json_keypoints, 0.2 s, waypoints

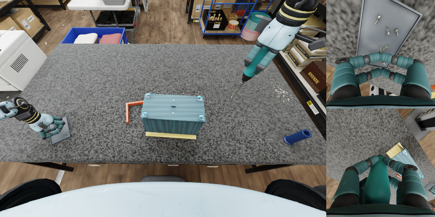R 453 -284 1160, 3 0 -100, -71 71 -2, 6, tips 22 -11 128, 19 11 129, -19 4 126, -19 -8 127. L 384 554 786, -6 -16 -99, 76 -65 6, 0, tips 19 6 109, 19 -6 109, -19 -6 109, -19 6 109. Base. Head 0 58. Camera 122 1 1438, 53 0 -85, 0 -100 0
{"right": {"points": [449.4, -284.2, 1280.0, 462.0, -293.6, 1160.3, 443.6, -275.2, 1159.8], "thumb": [22.4, -10.9, 128.1], "index": [18.6, 11.3, 128.6], "middle": [-18.6, 4.0, 126.0], "ring": [-18.6, -8.3, 127.2]}, "left": {"points": [390.6, 573.2, 904.7, 391.2, 548.0, 787.0, 376.1, 561.0, 785.8], "thumb": [18.6, 5.9, 108.9], "index": [18.6, -6.3, 109.2], "middle": [-18.6, -5.7, 108.7], "ring": [-18.6, 5.6, 108.8]}, "base": [0.0, 0.0, 0.000], "head": [0.001, 1.013]}

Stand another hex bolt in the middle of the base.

{"right": {"points": [449.6, -284.0, 1281.1, 460.0, -291.2, 1161.4, 445.9, -277.1, 1161.0], "thumb": [18.4, 8.1, 117.8], "index": [18.6, -20.3, 107.3], "middle": [-18.6, -19.8, 109.2], "ring": [-18.6, 18.3, 109.1]}, "left": {"points": [388.9, 571.7, 906.1, 389.4, 545.7, 788.5, 374.2, 558.7, 787.3], "thumb": [18.6, 2.1, 106.0], "index": [18.6, 0.7, 104.2], "middle": [-18.6, 0.4, 104.5], "ring": [-18.6, 0.4, 104.7]}}
